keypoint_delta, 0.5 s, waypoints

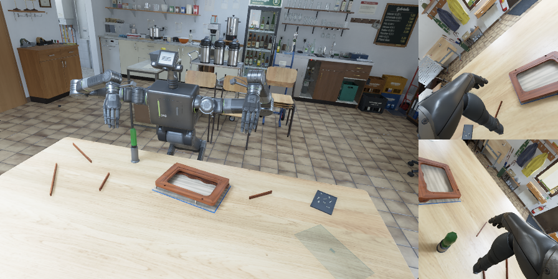R -429 526 1174, 0 100 0, 22 0 -98, 96, tips 15 -12 123, 21 106 124, 4 106 125, -13 107 122, -28 104 102. L 196 447 1051, 0 100 1, 22 -1 98, 96, tips 15 12 123, 21 -106 124, 4 -106 125, -13 -107 122, -28 -104 102. Base. Camera 779, 3 45 89, 100 -7 0

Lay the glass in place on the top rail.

R497500502500501499500500499 L496498502501500499501500499 B506528500
